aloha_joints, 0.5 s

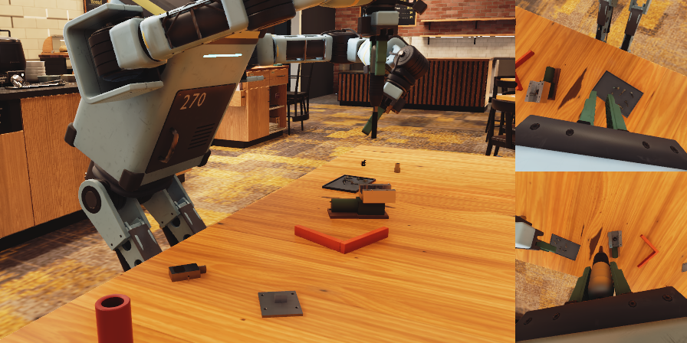R joints 135 -6 -83 59 102 -103 34, 525 74 319, 0 -1 -100, 54 -84 0, 32. L joints 122 53 -101 93 -52 86 -128, 462 237 157, -40 -42 -81, -33 89 -30, 18. Torso joints 387. Base. Camera 841 -1071 369, -46 85 -24, 88 48 -1
[2.136, 0.918, -1.764, 1.624, -0.916, 1.497, -2.239, 0.16, 2.351, -0.104, -1.448, 1.022, 1.772, -1.801, 0.598, 0.29, 0.387, 0.000, 0.000, 0.000]

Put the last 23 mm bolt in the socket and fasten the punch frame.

[2.189, 0.991, -1.937, 2.081, -1.568, 1.289, -2.278, 0.16, 2.363, -0.106, -1.442, 1.017, 1.775, -1.809, 0.596, 0.00, 0.384, 0.000, 0.000, 0.000]
